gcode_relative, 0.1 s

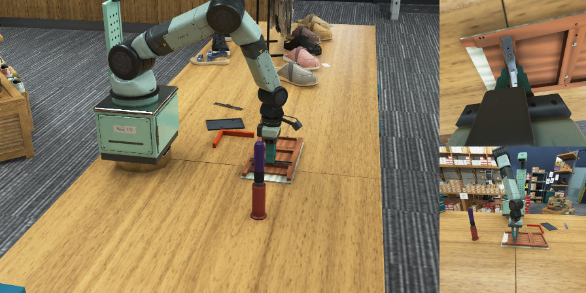R 446 23 46, -1 0 -100, 2 100 0, 21. Camera 688 -1697 901, -21 88 -43, 97 23 -1

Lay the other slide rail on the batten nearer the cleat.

G91 G1 X-0.6 Y3.0 Z4.6
